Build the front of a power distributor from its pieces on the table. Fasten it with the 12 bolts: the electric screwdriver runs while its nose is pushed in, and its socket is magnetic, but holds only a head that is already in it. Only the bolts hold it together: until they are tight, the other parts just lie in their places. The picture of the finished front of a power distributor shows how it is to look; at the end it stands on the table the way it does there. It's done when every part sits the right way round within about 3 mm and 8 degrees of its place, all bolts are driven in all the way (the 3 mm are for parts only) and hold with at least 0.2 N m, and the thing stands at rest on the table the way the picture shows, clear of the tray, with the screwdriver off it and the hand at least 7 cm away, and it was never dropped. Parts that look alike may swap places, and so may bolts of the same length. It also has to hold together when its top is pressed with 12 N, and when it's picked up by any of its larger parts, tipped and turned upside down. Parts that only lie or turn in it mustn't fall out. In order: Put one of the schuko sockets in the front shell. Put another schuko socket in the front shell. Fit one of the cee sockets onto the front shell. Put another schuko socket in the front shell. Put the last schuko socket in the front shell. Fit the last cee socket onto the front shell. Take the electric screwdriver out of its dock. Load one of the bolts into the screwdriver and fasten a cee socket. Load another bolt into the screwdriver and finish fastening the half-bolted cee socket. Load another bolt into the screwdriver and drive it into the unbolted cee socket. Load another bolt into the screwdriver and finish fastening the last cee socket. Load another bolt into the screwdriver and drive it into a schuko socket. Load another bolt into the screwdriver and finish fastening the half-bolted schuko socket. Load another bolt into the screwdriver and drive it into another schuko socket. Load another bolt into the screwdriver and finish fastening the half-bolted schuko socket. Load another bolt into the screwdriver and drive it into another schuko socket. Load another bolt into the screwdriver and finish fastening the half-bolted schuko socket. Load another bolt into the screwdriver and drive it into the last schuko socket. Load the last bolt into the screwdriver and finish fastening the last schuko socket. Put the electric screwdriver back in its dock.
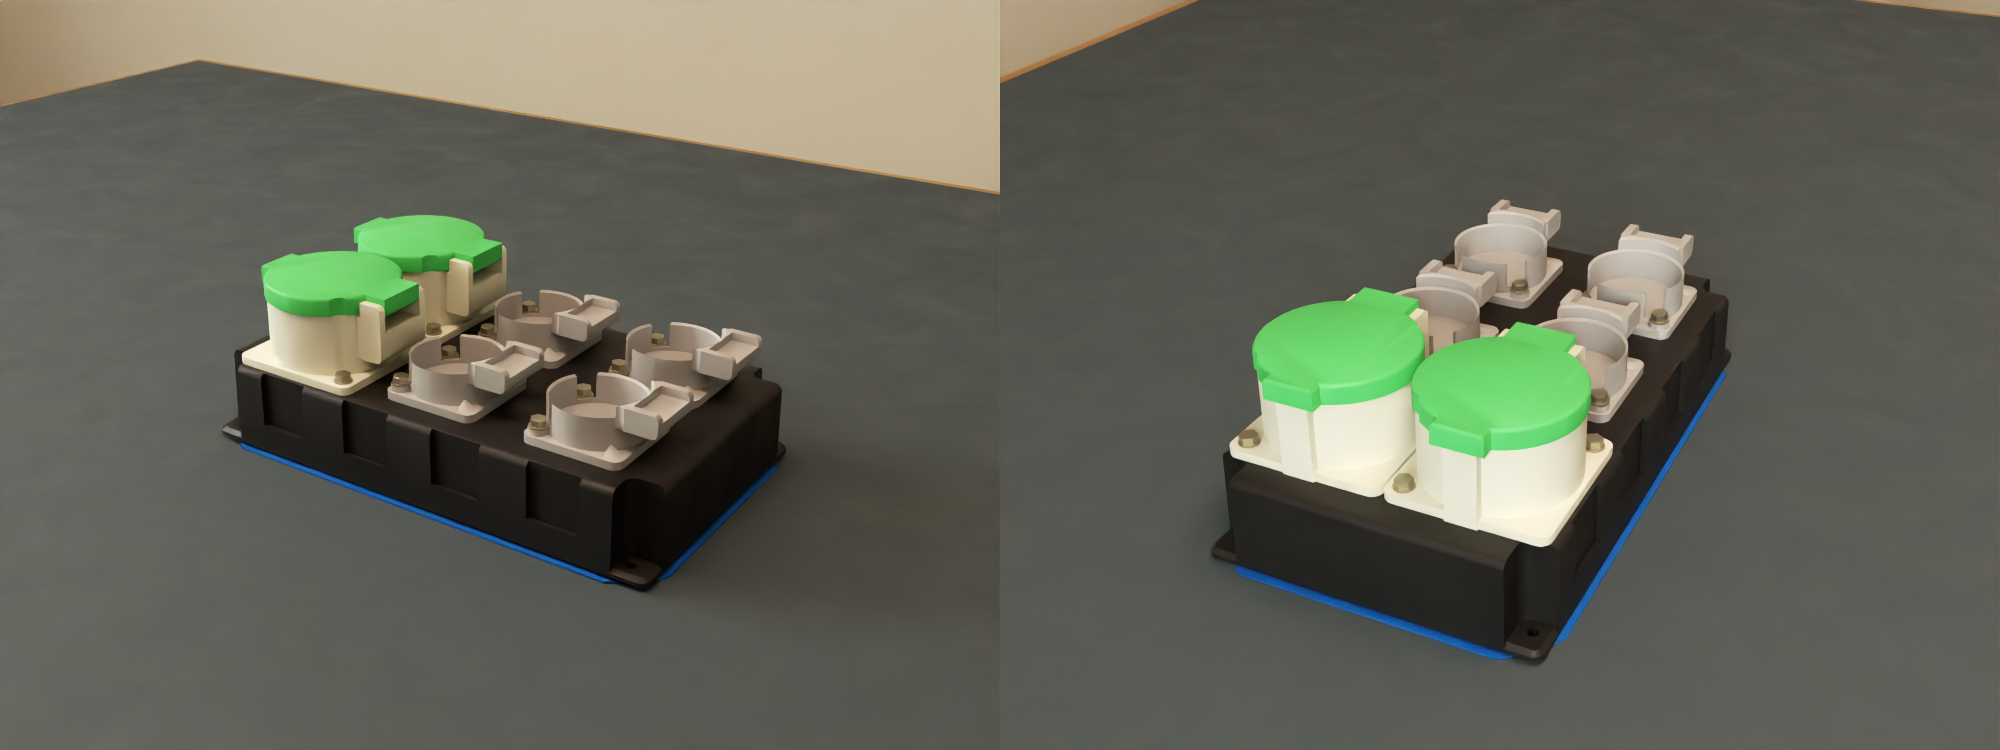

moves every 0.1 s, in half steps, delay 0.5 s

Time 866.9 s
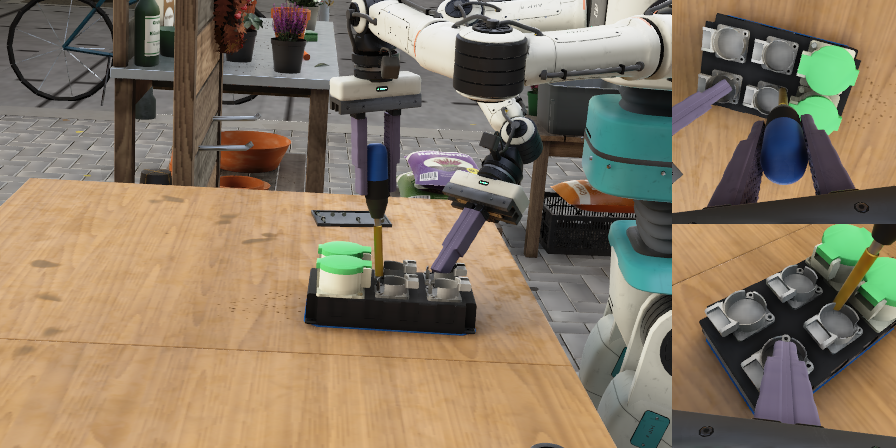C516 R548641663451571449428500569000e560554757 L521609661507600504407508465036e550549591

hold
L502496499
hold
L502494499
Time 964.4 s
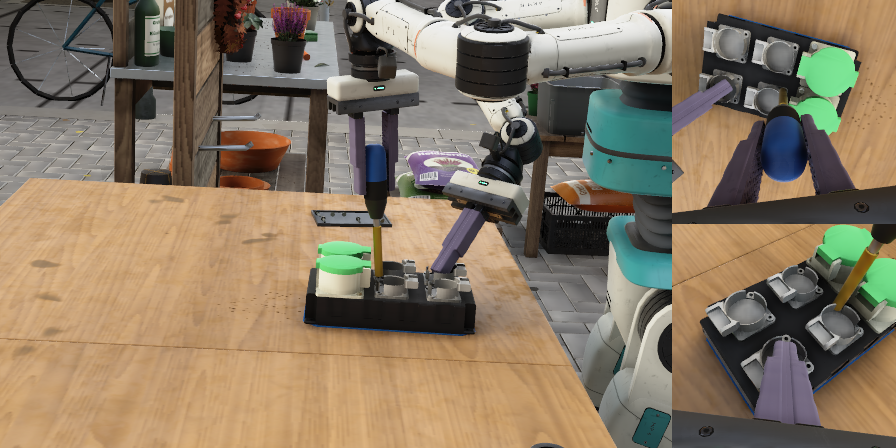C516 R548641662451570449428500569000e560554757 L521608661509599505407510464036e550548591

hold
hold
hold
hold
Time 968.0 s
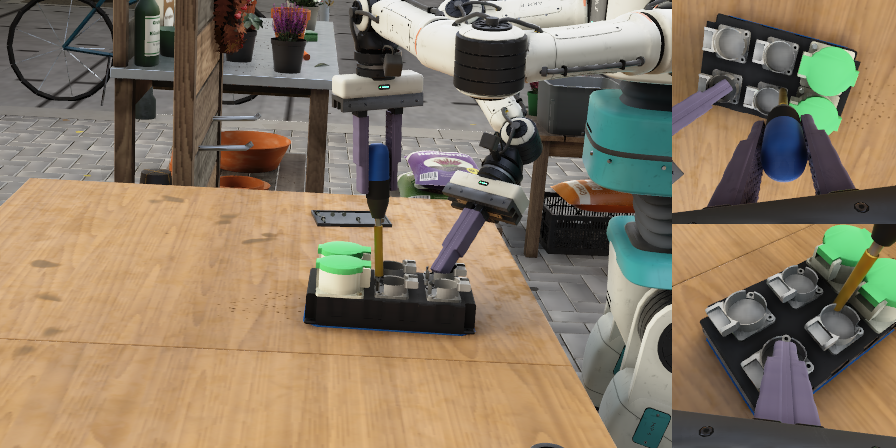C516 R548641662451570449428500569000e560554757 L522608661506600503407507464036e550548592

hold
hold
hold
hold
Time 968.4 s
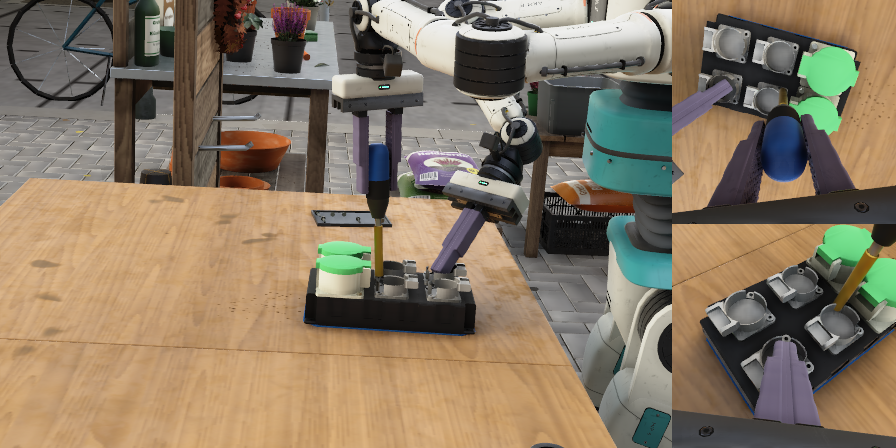C516 R548641662451570449428500569000e560554757 L522608661506600503407507464036e550548592

hold
hold
hold
L499500498501500497500
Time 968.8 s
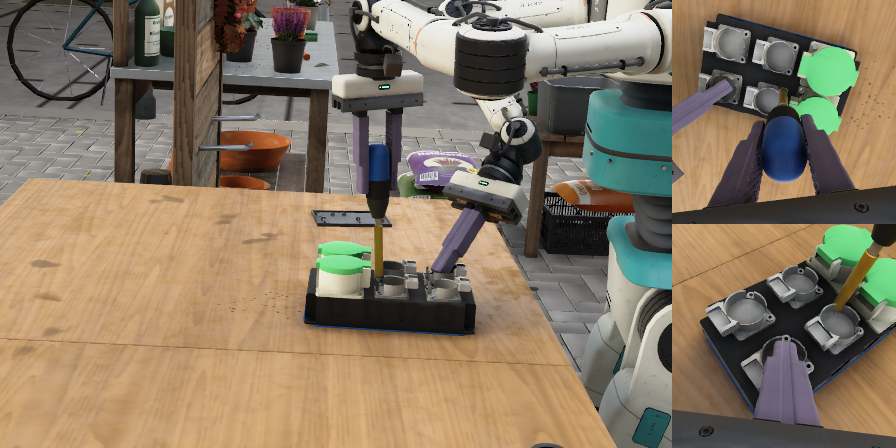C516 R548641662451570449428500569000e560554757 L522608661506600503407507464036e550548592

L499500494504500498500
L497500490507500496500
L497500490507500496500
L497500490507500496500
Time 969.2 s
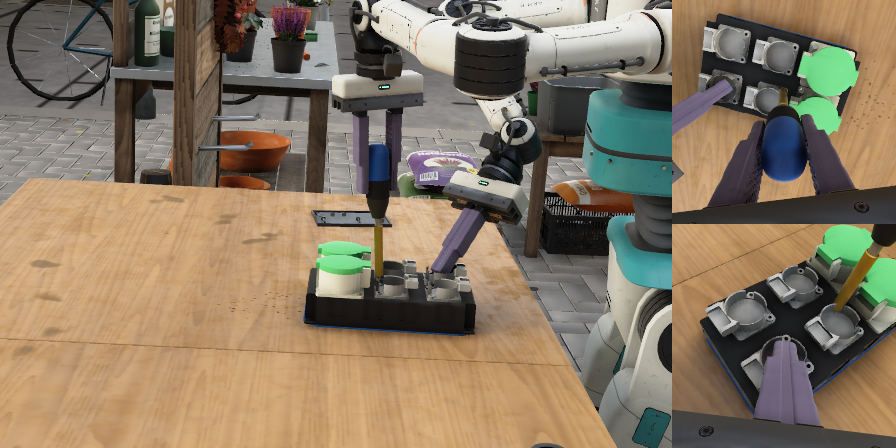C516 R548641662451570449428500569000e560554757 L522608661507600503407507464036e550548592

L496500488509498496500
L495500489508498494500
L496500493506500495500
R508538507 L497500495
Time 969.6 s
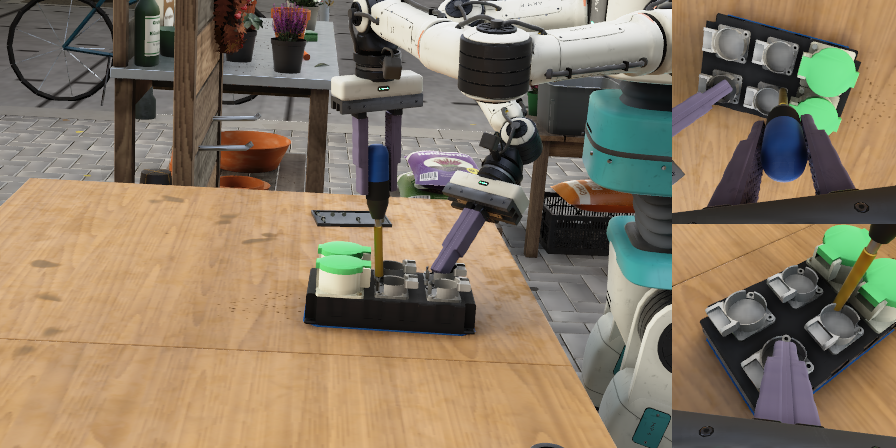C516 R548641662451570449428500569000e560554757 L521608660507600506407509464036e551548589

hold
hold
hold
hold
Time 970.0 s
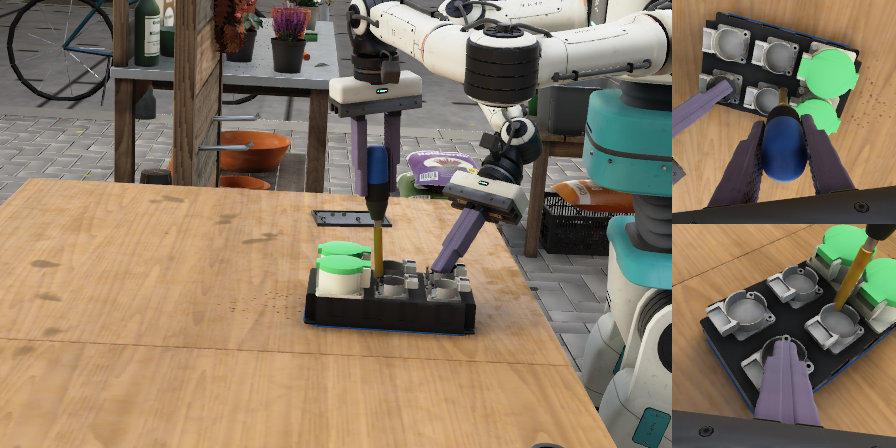C516 R548641662451570449428501569000e560554757 L521608659508599510407511465036e552549587

hold
hold
hold
hold
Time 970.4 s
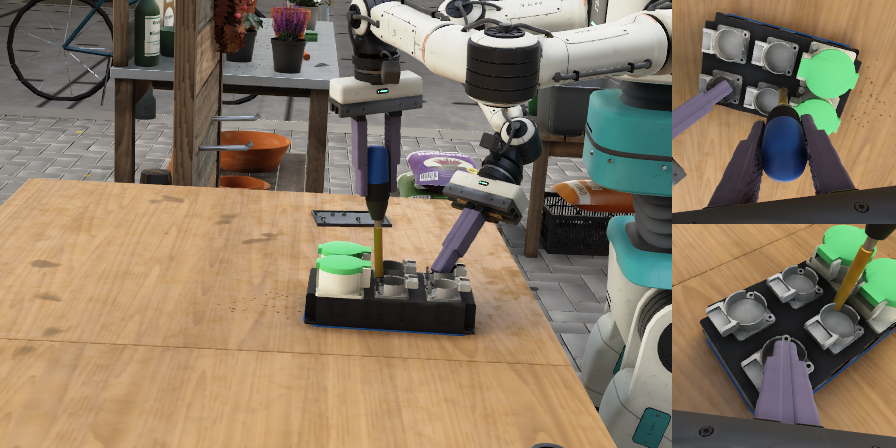C516 R548641662451570448428501569000e560554757 L521608659508599510407511465036e553549586

hold
hold
hold
hold
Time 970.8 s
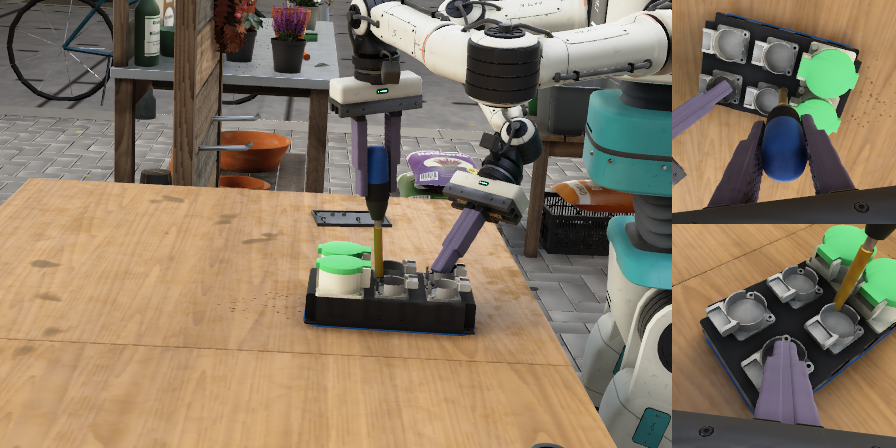C516 R548641662451570448428501569000e560554757 L521608659508599510407511465036e553549586

hold
hold
hold
hold
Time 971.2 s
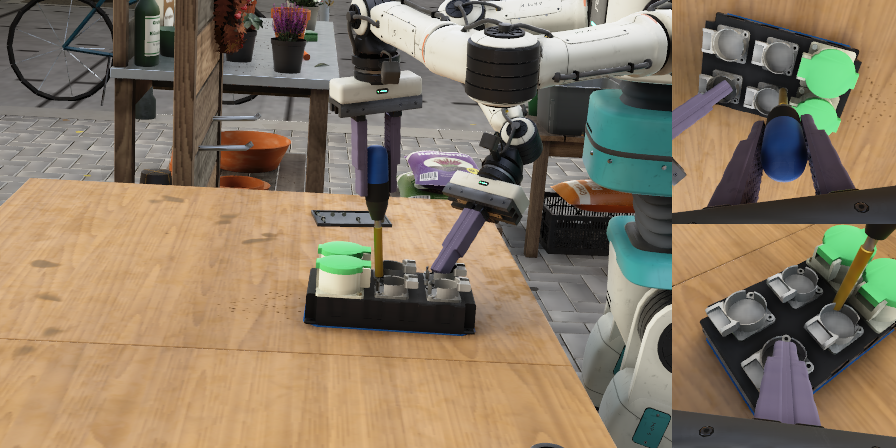C516 R548641662451570448428501569000e560554757 L521608659508599510407511465036e553549586

hold
hold
hold
hold
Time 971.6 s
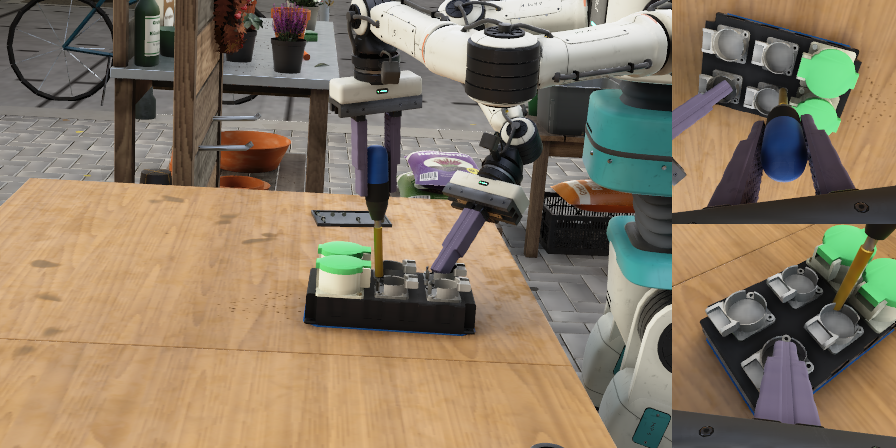C516 R548641662451570448428501569000e560554757 L521608659508599510407511465036e553549586

hold
hold
hold
hold
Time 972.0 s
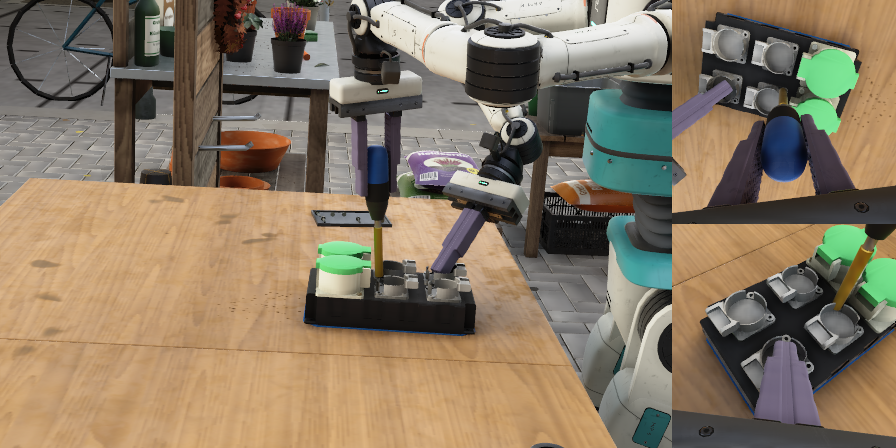C516 R548641662451570448428501569000e560554757 L521608659508599510407511465036e553549586

hold
hold
hold
hold
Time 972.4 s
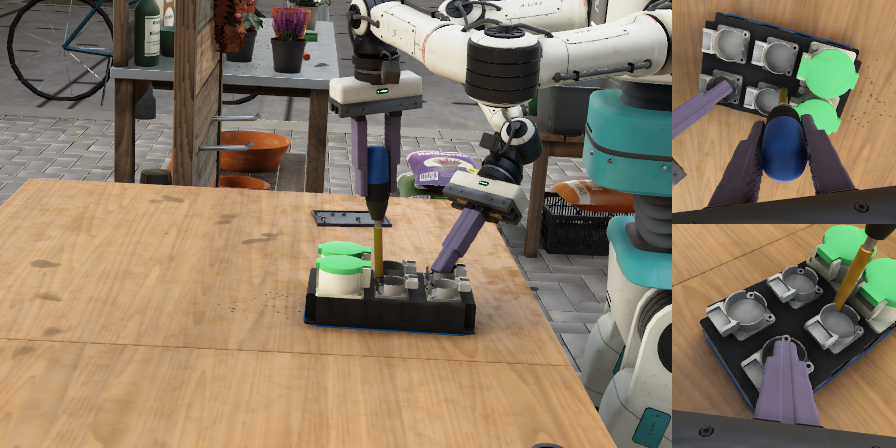C516 R548641662451570448428501569000e560554757 L521608659508599510407511465036e553549586

hold
hold
hold
hold
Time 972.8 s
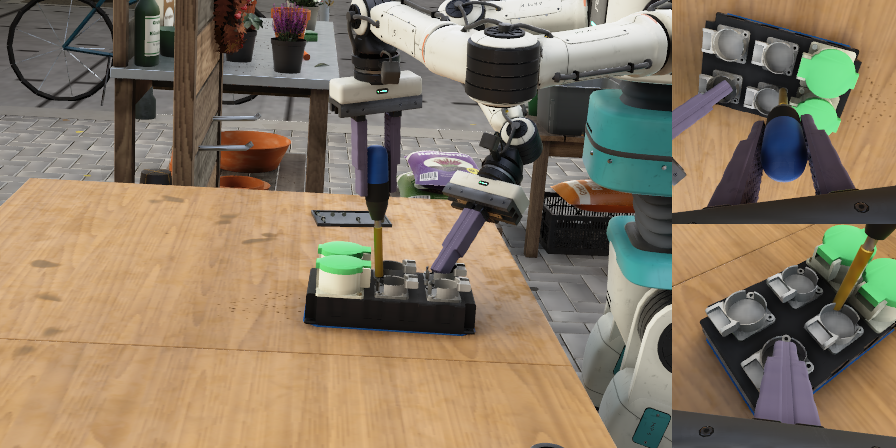C516 R548641662451570448428501569000e560554757 L521608659508599510407511465036e553549586

hold
hold
hold
hold
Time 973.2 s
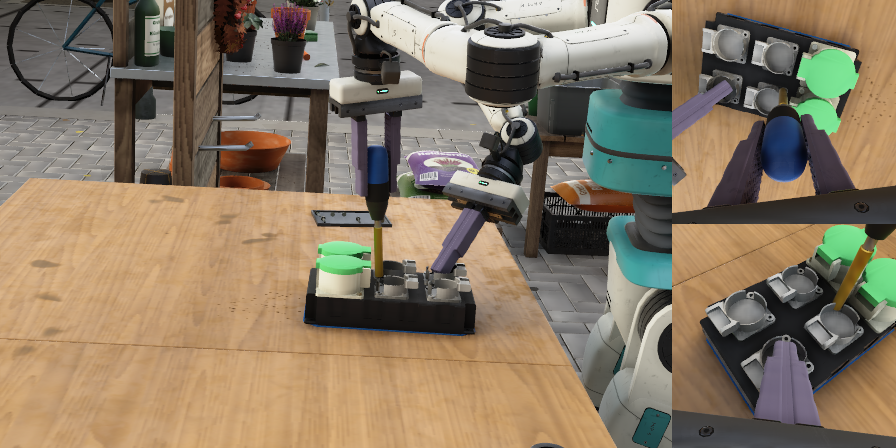C516 R548641662451570448428501569000e560554757 L521608659508599510407511465036e553549586

hold
hold
hold
hold
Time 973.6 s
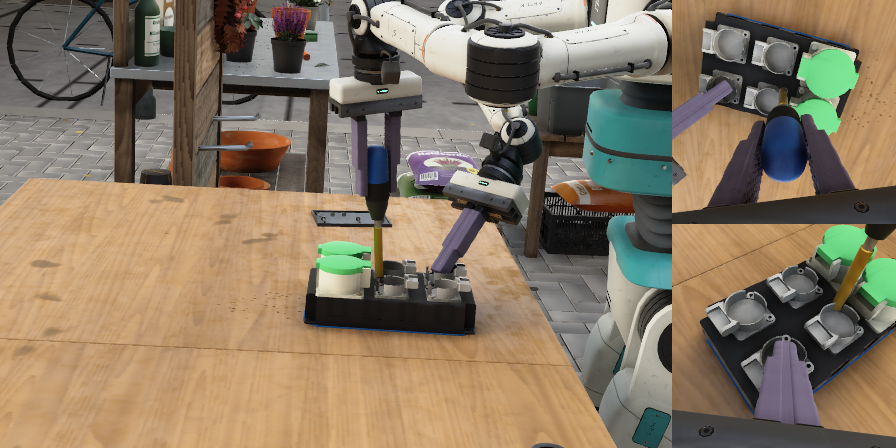C516 R548641662451570448428501569000e560554757 L521608659508599510407511465036e553549586

hold
hold
hold
hold
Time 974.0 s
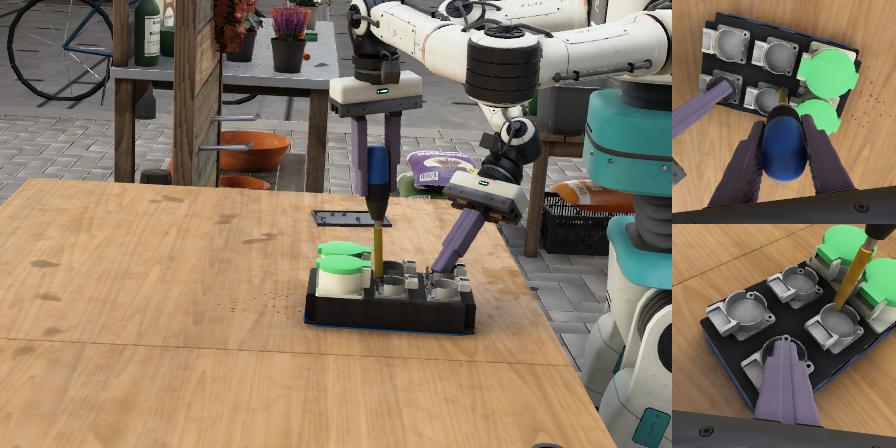C516 R548641662451570448428501569000e560554757 L521608659508599510407511465036e553549586

hold
hold
hold
hold
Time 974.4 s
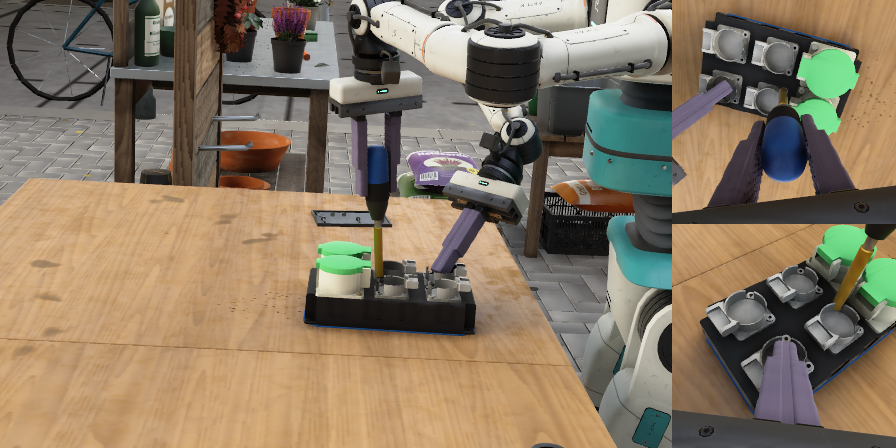C516 R548641662451570448428501569000e560554757 L521608659508599510407511465036e553549586

hold
hold
hold
hold
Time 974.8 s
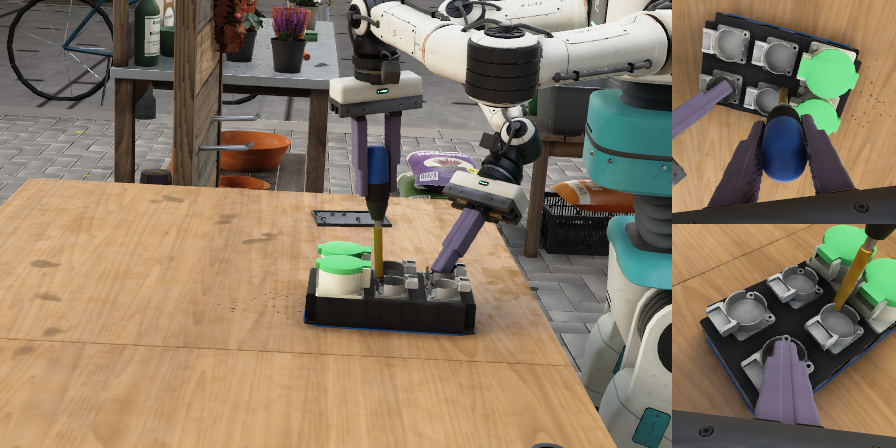C516 R548641662451570448428501569000e560554757 L521608659508599510407511465036e553549586

hold
hold
hold
hold
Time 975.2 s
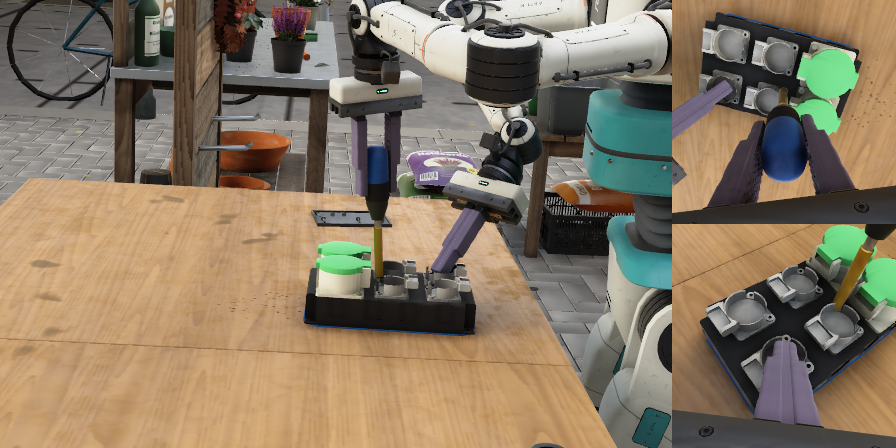C516 R548641662451570448428501569000e560554757 L521608659508599510407511465036e553549586

hold
hold
hold
hold
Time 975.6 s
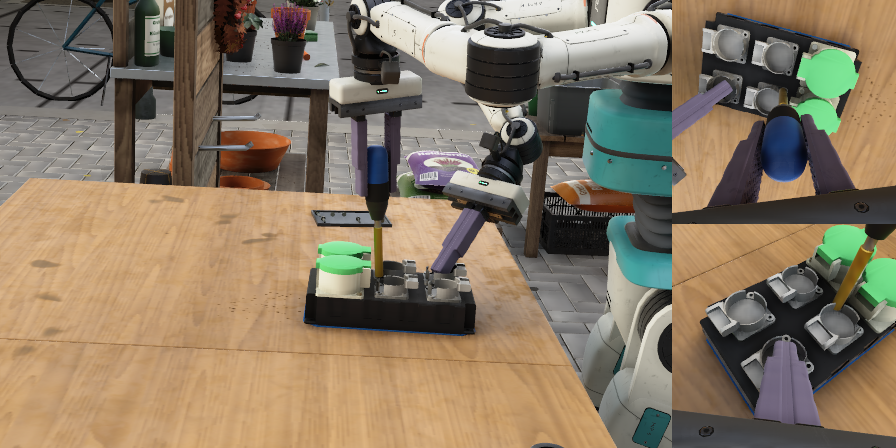C516 R548641662451570448428501569000e560554757 L521608659508599510407511465036e553549586

hold
hold
hold
hold
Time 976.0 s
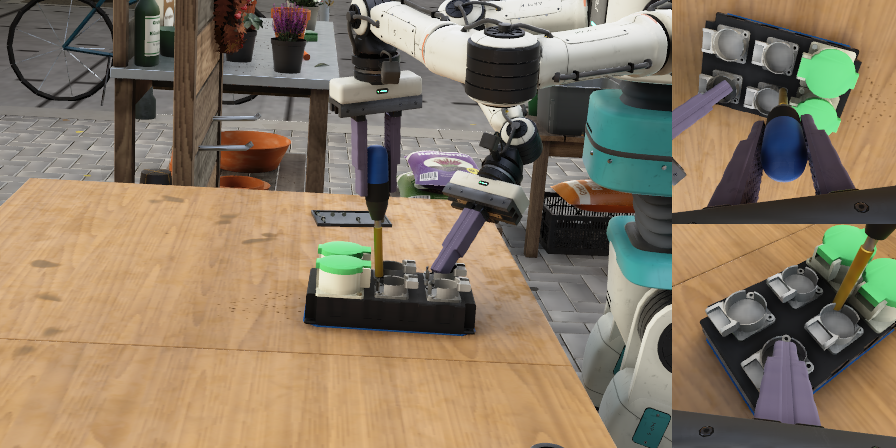C516 R548641662451570448428501569000e560554757 L521608659508599510407511465036e553549586

hold
hold
hold
hold
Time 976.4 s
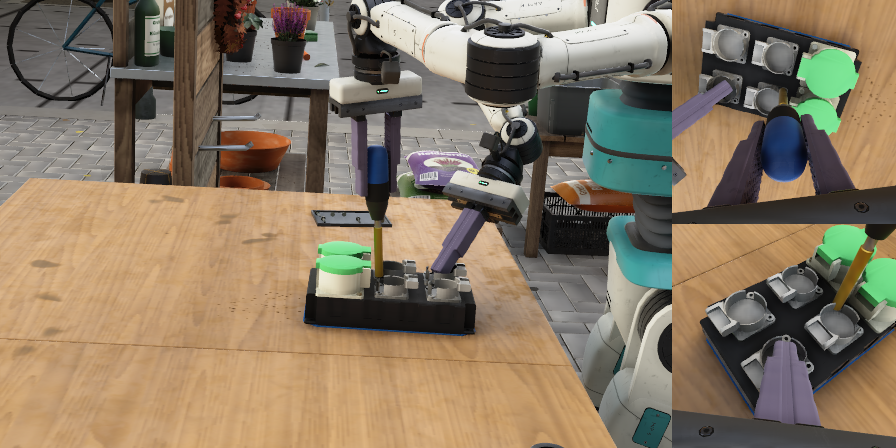C516 R548641662451570448428501569000e560554757 L521608659508599510407511465036e553549586

hold
hold
hold
hold
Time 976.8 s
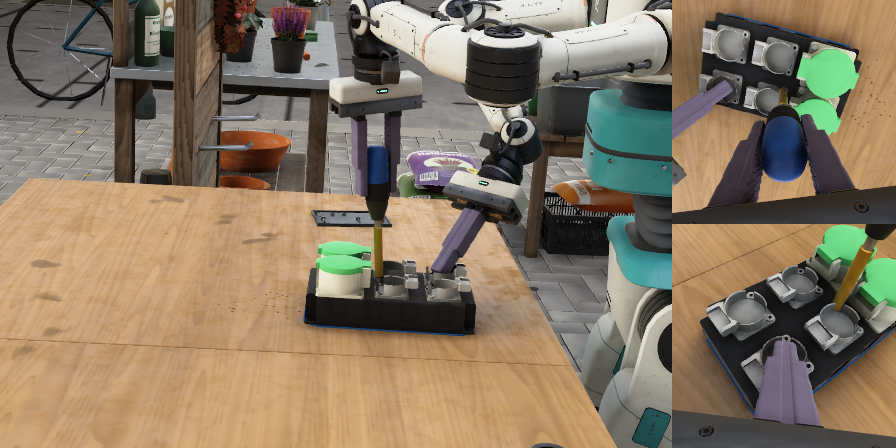C516 R548641662451570448428501569000e560554757 L521608659508599510407511465036e553549586

hold
hold
L497500495503494496500
L498500496502490495500
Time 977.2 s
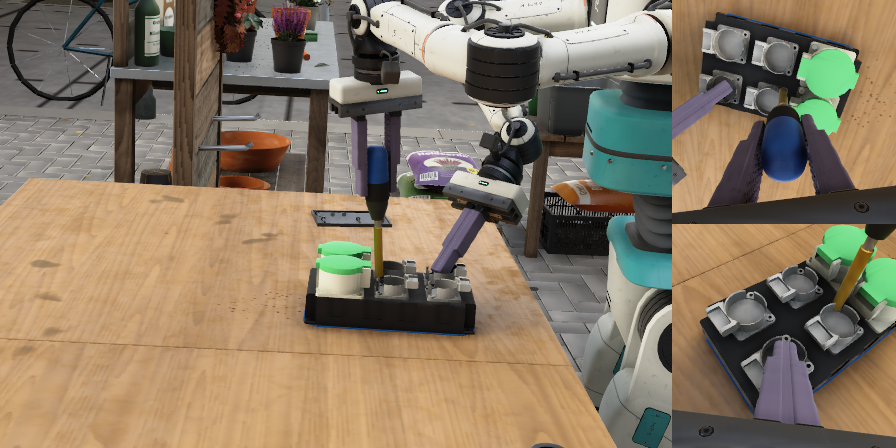C516 R548641662451570448428501569000e560554757 L521608659508599510407511465036e553549586

L496500497502490495500
L496500497502488495500
L496500497500488496500
L497500499500488496500
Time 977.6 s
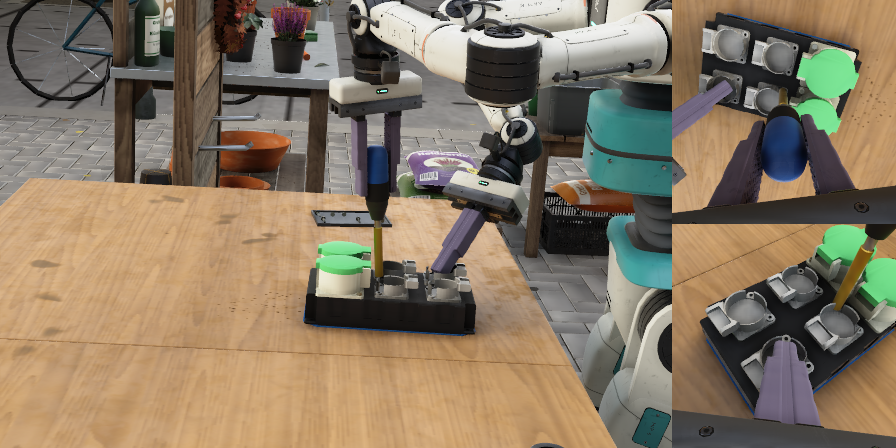C516 R548641662451570448428501569000e560554757 L521608659508599510407511465036e553549586

L497500499500488496500
L497500499500490496500
L497500499500490496500
L497500499500488496500
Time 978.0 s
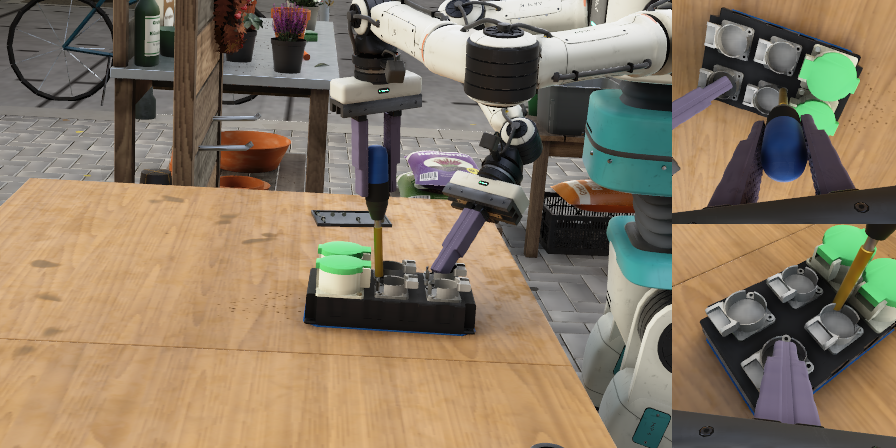C516 R548641662451570448428501569000e560554757 L521608659507599509410511457036e552549587

L497500499500488496500
L497500499500488496500
L497500499500490496500
L497500499500490496500
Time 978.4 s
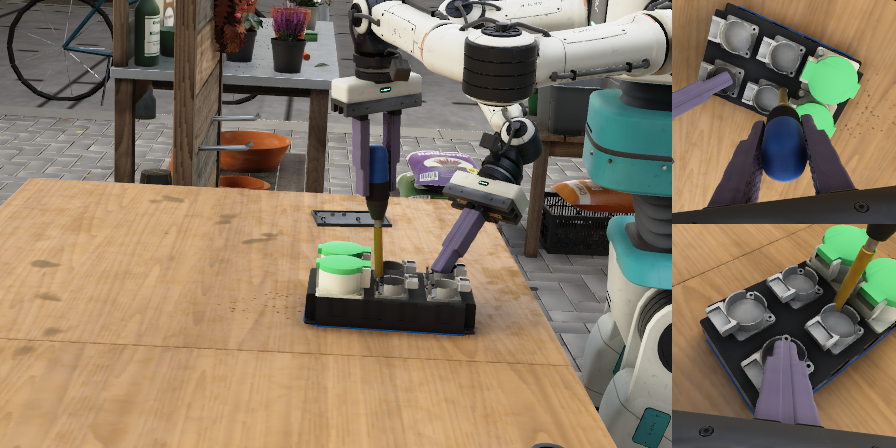C516 R548641662451570448428501569000e560554757 L521608659507599508414510451036e552549587

L498500501500490496500
L498500501500490496500
L498500501500488496500
L498500501500488496500
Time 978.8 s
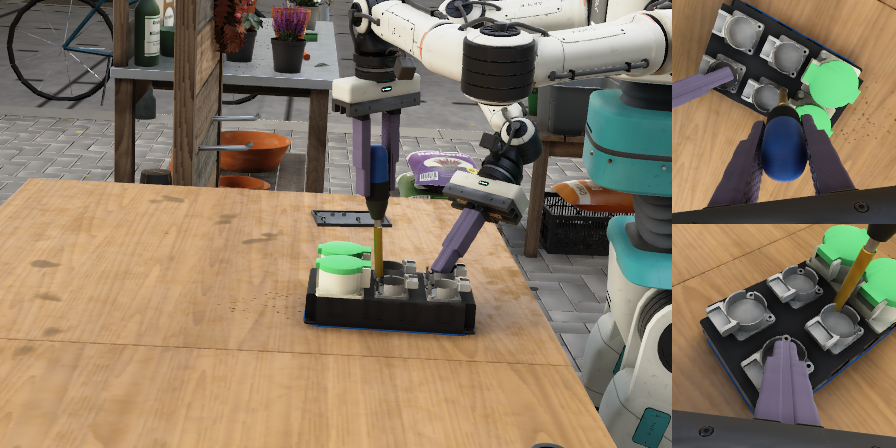C516 R548641662451570448428501569000e560554757 L521608659506600507418509443036e552549588

L499500503498490496500
L499500503500490496500
L498500501500490496500
L498500501500490496500
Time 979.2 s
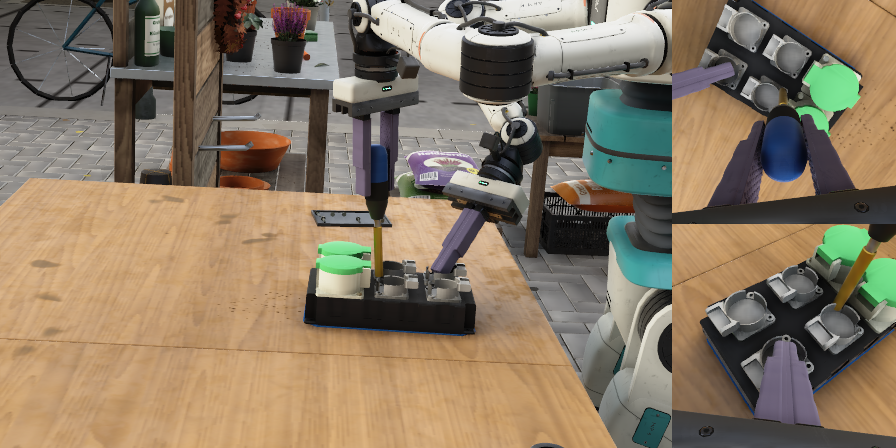C516 R548641662451570448428501569000e560554757 L521608660507600506423509437036e551549589

L501500502502494495500
hold
hold
hold
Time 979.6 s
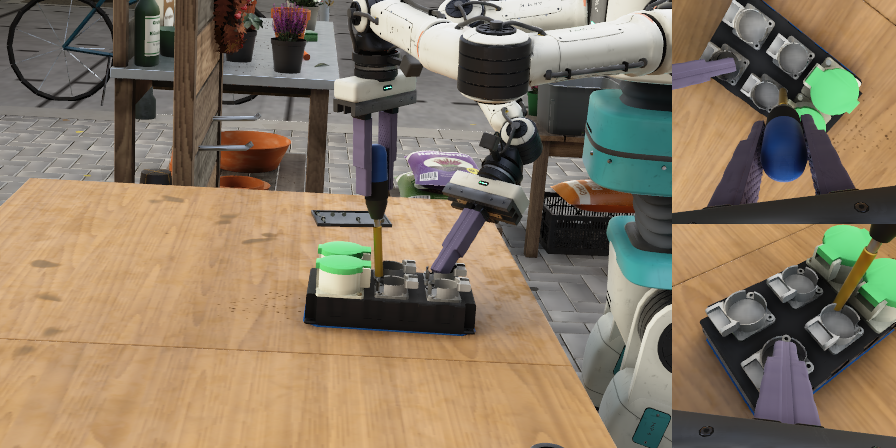C516 R548641662451570448428501569000e560554757 L521608660506600505428508431036e551549590

hold
hold
L500500500
hold
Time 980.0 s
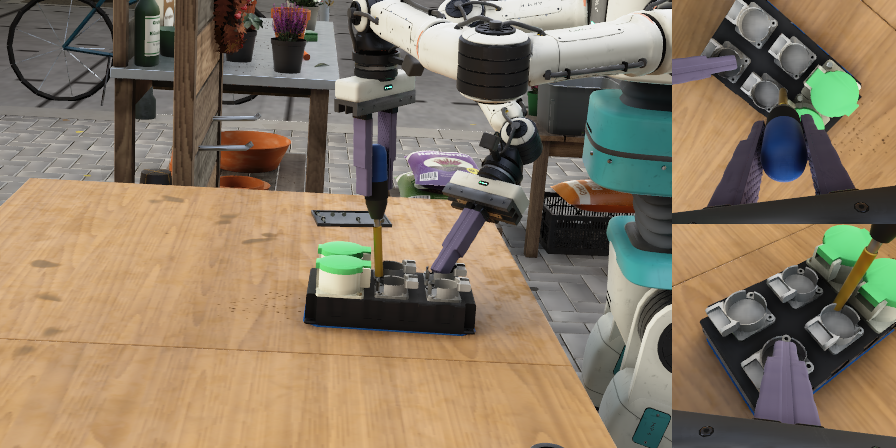C516 R548641662451570448428501569000e560554757 L521608660506600504431508428036e550549590

hold
hold
hold
hold
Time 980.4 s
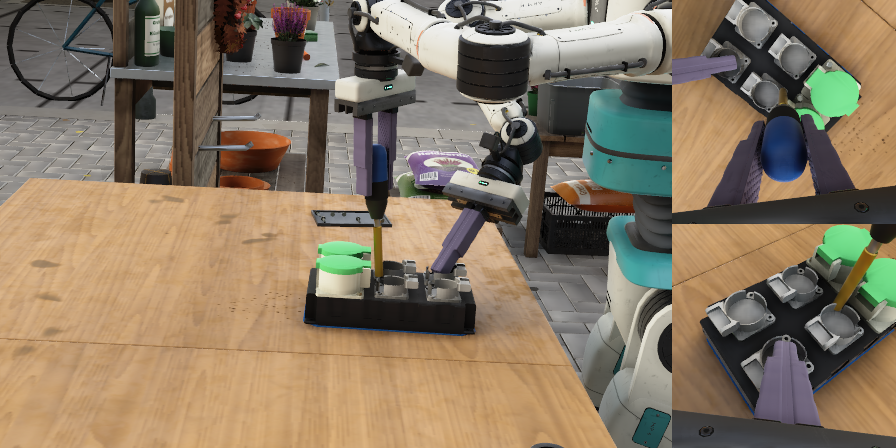C516 R548641662451570448428501569000e560554757 L521608660506600504431507428036e550549590

hold
hold
hold
hold
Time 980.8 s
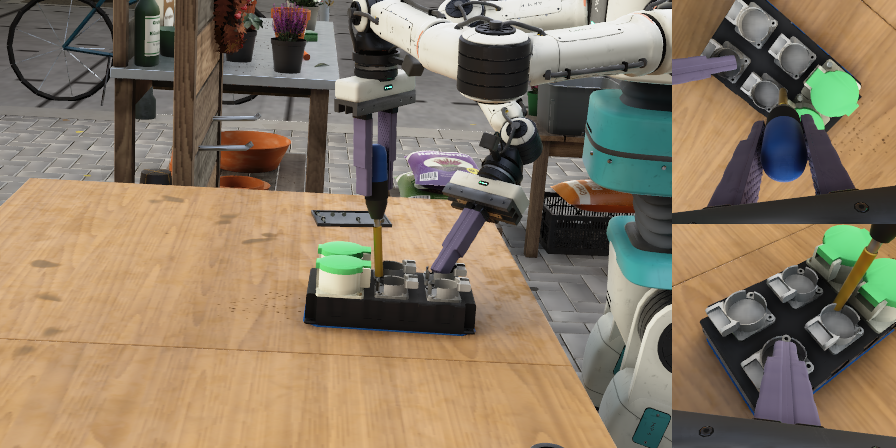C516 R548641662451570448428501569000e560554757 L521608660506600505431508428036e550549590

hold
hold
hold
hold
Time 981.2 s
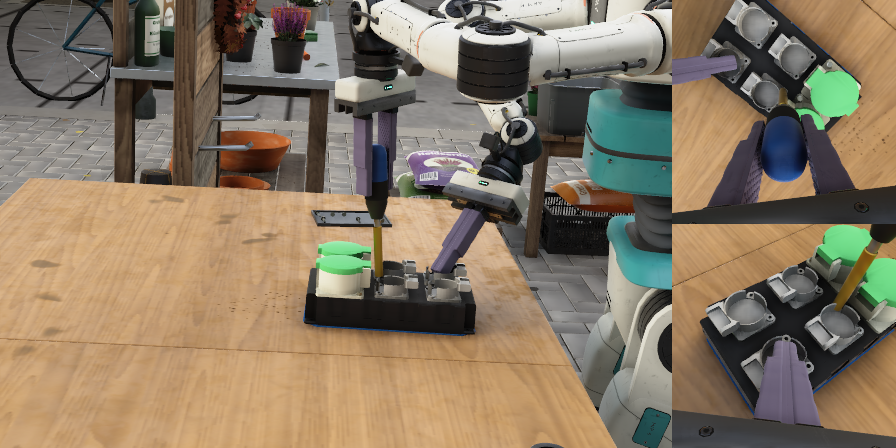C516 R548641662451570448428501569000e560554757 L521608660506600504431508428036e550549590

hold
hold
hold
hold
